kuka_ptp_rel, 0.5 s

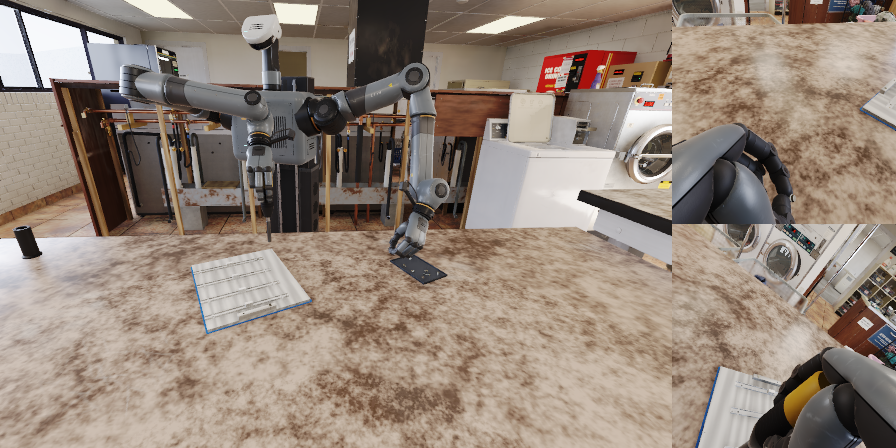R joints 99 32 -80 112 -120 75 -92, 403 137 986, 3 4 -100, 94 34 4, 27, tips 17 27 123, 26 70 124, 6 70 124, -14 42 56. L joints 30 120 -101 114 38 29 93, 316 483 822, -1 -62 -79, -93 -29 24, 0, tips 17 -39 107, 24 -51 109, 6 -44 70, -13 -41 62. Torso joints 634. Base. Camera 1150 526 1245, -90 -23 -38, -26 97 2

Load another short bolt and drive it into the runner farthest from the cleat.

R: PTP_REL {A1 5.66, A2 -9.93, A3 3.65, A4 -12.22, A5 4.76, A6 9.67, A7 5.85}
R: GRIP(11.3)
L: PTP_REL {A1 -1.34, A2 -11.22, A3 8.43, A4 -7.14, A5 -20.51, A6 13.67, A7 26.61}
